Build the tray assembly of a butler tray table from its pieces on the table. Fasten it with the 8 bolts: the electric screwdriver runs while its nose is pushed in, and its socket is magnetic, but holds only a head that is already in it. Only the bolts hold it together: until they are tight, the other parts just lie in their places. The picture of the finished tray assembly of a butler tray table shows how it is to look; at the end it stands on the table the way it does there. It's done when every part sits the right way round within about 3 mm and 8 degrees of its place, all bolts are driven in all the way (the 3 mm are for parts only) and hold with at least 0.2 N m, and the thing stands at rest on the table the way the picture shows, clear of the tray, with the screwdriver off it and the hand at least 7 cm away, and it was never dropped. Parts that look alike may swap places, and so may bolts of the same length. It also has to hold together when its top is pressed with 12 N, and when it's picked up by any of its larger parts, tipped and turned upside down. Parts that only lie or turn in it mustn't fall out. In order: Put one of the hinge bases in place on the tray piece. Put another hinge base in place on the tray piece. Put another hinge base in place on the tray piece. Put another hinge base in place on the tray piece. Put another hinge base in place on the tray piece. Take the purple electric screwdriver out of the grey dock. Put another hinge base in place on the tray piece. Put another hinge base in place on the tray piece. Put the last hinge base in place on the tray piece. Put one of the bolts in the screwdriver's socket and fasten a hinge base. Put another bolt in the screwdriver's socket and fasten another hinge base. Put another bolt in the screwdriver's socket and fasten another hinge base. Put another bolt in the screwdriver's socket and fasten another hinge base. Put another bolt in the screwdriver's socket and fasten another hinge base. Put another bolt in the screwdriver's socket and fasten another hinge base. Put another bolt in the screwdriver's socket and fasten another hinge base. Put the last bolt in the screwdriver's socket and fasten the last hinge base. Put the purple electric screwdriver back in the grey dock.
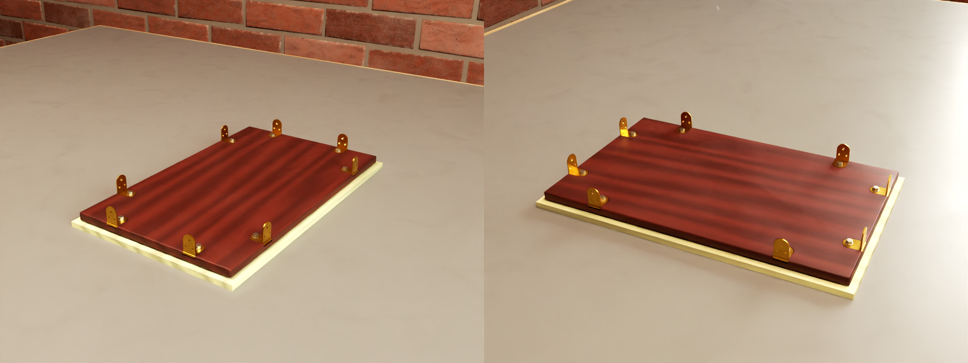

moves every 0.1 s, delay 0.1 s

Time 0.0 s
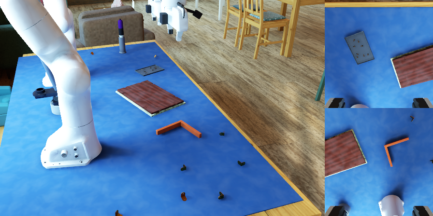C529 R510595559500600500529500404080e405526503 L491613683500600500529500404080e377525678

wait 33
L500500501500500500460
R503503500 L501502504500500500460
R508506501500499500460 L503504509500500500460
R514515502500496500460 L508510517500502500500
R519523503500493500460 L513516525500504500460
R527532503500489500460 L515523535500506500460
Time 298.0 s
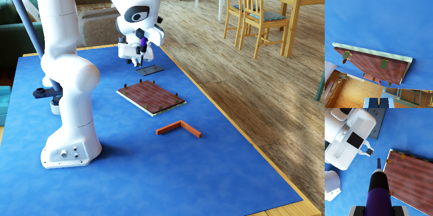C529 R476623635484588545575541448031e428527524 L464668667512569428585530543002e400531689

R494500513501500500500
R497500507
R499499503
R500500501501500500500
hold
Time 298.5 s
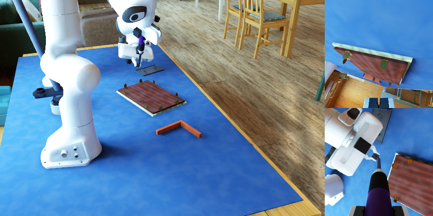C529 R473623641485587547575541448031e430527527 L464668667512569428585530543002e400531689

R500499500
hold
hold
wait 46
L500499499
L501497498
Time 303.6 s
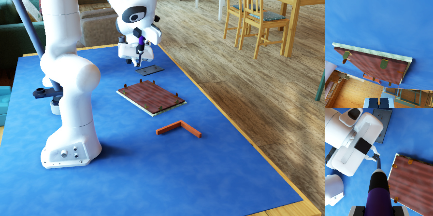C529 R473623642485587547575542448031e430527527 L464668667512568428585530543002e400531689

L501495497
L501496498
L501497499
L501498499
L500498499
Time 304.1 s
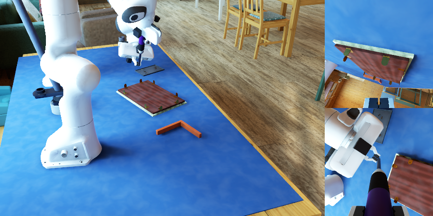C529 R473623642485587547575542448031e430527527 L465666666512569428585530543002e398531688

L499499499501501499500
L499499500501502496500
L500500500502504493500
L500500501503506491500
L501500500504507488500
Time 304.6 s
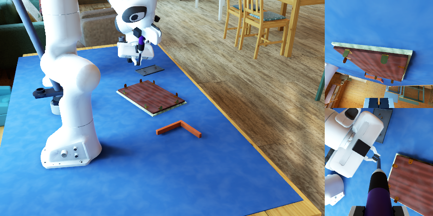C529 R473623642484587547575542448031e430527527 L465665665515569429589522540002e397530687

L502500500504508487500
L503499501504508487500
R500500500501501499500 L503498501503506490500
L502498500
L501497499500501499500
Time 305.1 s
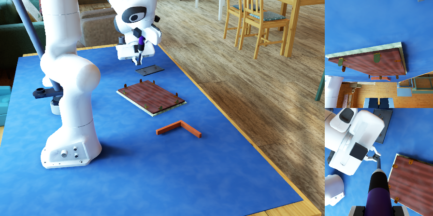C529 R473623642485586548574542448031e430527527 L466665666520570432596501529002e396530686

L501496498
R500500500 L501497498
hold
hold
L499501501
L499502501
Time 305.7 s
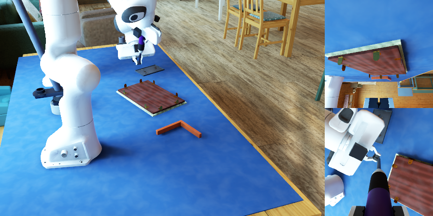C529 R473623641485587548575542448031e429527527 L466664665520570431596500529002e395529685

L499503501
hold
L500502501
hold
hold
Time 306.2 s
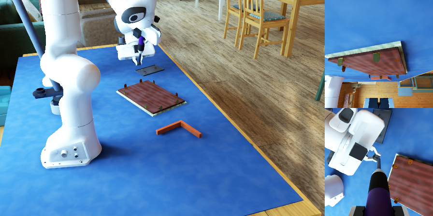C529 R473623642485587548575542448031e430527527 L466665666520570431596500529002e396530686

hold
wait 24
L500500500500500500514
L500500500500500500508
hold
hold
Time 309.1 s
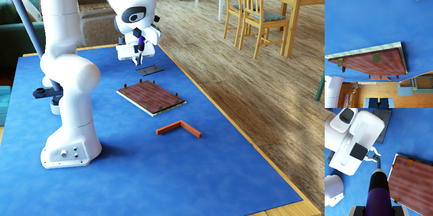C529 R473623642485587548575541448031e429527527 L466665666520570431596500529002e397530686

hold
hold
R500497499 L499500501
R501493497 L499500503
R507489493499500500500 L499499506
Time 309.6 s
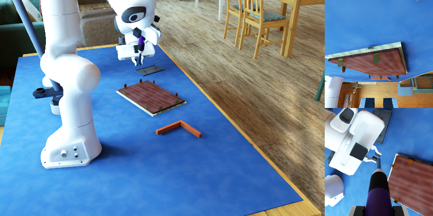C529 R473623641485587548575542448031e429527527 L466665666520570431596500529010e396530686

R516486489498500500500 L498498511501500499500
R527488486495500499500 L498498516504503498500
R538496485492500498500 L500500519508507496500
R545504483489500497500 L502501519511510494500
R547507481489500496500 L502502517513512494500
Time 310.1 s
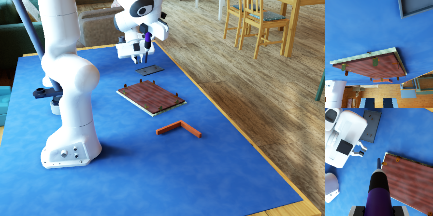C529 R484618635487590541575536445031e430527525 L465665672519573435597495524010e395529687

R544506476489500496500 L503503515513512494500
R540508468489500497500 L503504514513512494500
R534508460489500496500 L503506514513513495500
R524507454488500496500 L504506514513513495500
R516506453488501496500 L505507513513514496500
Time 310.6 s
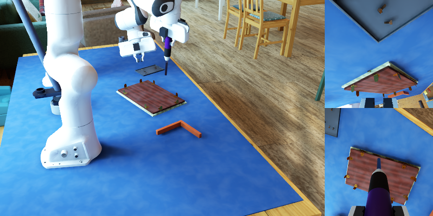C529 R506623620493598520577518439031e437528526 L467667681515585449598481498010e395529686

R512510454489501496500 L504507511512514496500
R508516459490500497500 L504508511512514497500
R504520469493500498500 L504508511512514497500
R502521481496500499500 L504508511512514498500
R501518492 L504507512512514498500
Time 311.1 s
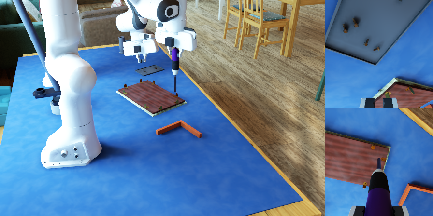C529 R512630597499600502578502437031e435527522 L469671688510593466592478467010e399531688

R500513498499500500500 L505507513512515499500
R499507500 L505509512511515499500
R499502501 L505510511511515499500
L504510510511515500500
L504510510511515501500
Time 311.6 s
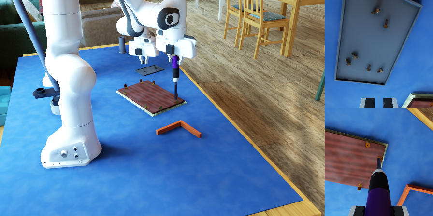C529 R513636595499600500577500437031e437528523 L472675694505599484578486439010e404534689

L503512510510514502500
L502513508508512502500
L502514505505508501500
L501512502503504500500
L500510501
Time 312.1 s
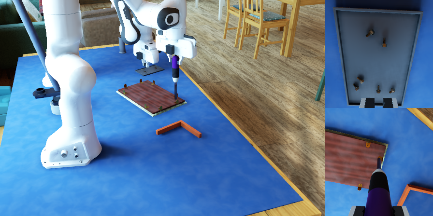C529 R513636595499600500578500437031e437528523 L474681698500600499562499421010e411538687

L500507500
L500504500
hold
L499501500
hold
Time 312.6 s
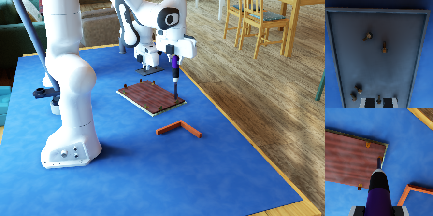C529 R513636595499600500578500437031e437528523 L474685698500600500560500420010e414540687

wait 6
L500501500
L500503500500501500500
L500505500
L500506500
L500506500
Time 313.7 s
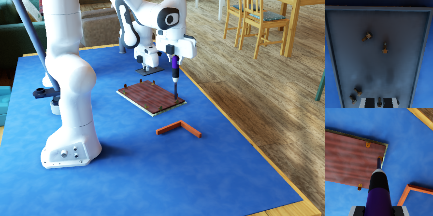C529 R513636595499600500578500437031e437528523 L474686698500600500560500420010e416540688

L500505500
L500503500
L500502500
hold
hold
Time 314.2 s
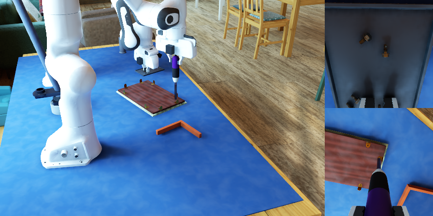C529 R513636595499600500578500437031e437528523 L474688698500600500560500420010e417542688

L500500500500500500490
hold
hold
hold
hold
hold
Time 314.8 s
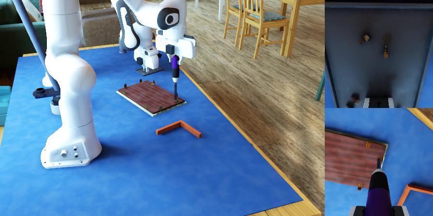C529 R513636595499600500578500437031e437528523 L474689698500600500560500420002e418542688

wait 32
R500497500 L500498501
R500492500 L500496501
R498484502 L500492500
R494475506502500500500 L500488499500499500500
R485473515505500502500 L499483499498496500500
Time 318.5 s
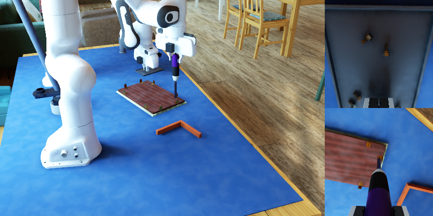C529 R512633595499600500577501437031e436527522 L474687699500600500560500420002e416541688

R474477527509500503500 L496480499495491499500
R465486535512500504500 L493480499493487499500
R462492538514500504500 L491483497491485500500
R463497539515500505500 L490486495490484501500
R464499541515500505500 L489489495490484501500
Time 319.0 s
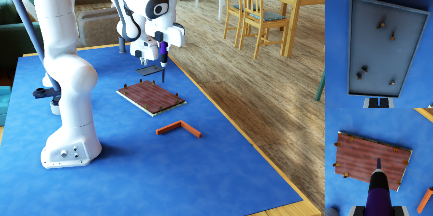C529 R498623610494598518577516438031e429526519 L471677698502600491573492432002e406534689

R464499541514500504500 L488491495491484501500
R464498539514500504500 L486493495491484502500
R468497536513500504500 L485495495490484503500
R474499531510500503500 L485497495490484504500
R481500526506500502500 L485497494490484504500
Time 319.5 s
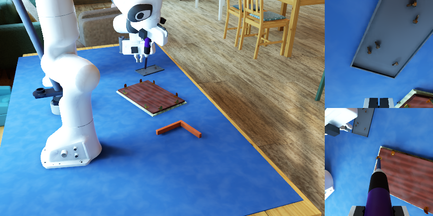C529 R479622632486590542575537445031e427526523 L464673695505597475590485460002e398531688

R488501521503500501500 L484497492490485504500
R494500515 L486496491490485504500
R498501508 L488496489490485505500
R500500503501500500500 L492496486489485506500
L497496484489486506500
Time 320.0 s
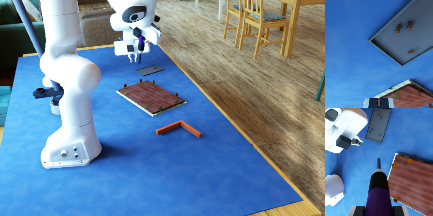C529 R473623642485587547574541447031e429527527 L456671691508591459599488491002e393529687

R500499500 L502496484489486506500
L505496485489486507500
L507496486489487508500
L509497486489487508500
R500499500 L509498486489487508500
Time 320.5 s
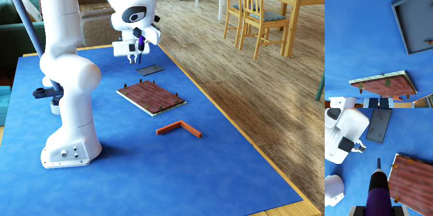C529 R473623642485587547574542447031e430527527 L457669682509583444598502520002e393529687

L509498486489487508500
L509497485489488508500
L509498483490489508500
L509498482491491507500
L507498482494494505500
